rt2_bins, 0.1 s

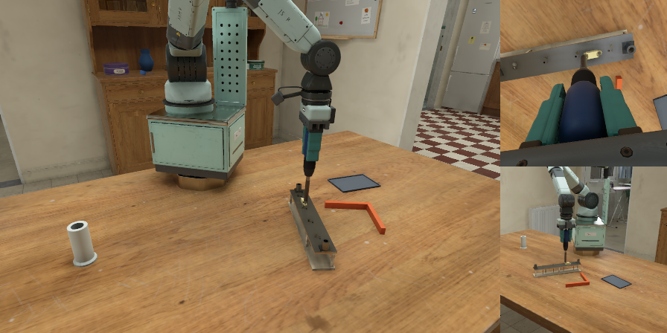R 180 367 201, 0 0 -100, -95 -30 0, 36. Camera 911 387 472, -89 -21 -40, -24 97 2

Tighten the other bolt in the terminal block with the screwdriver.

0 129 128 127 128 128 128 253
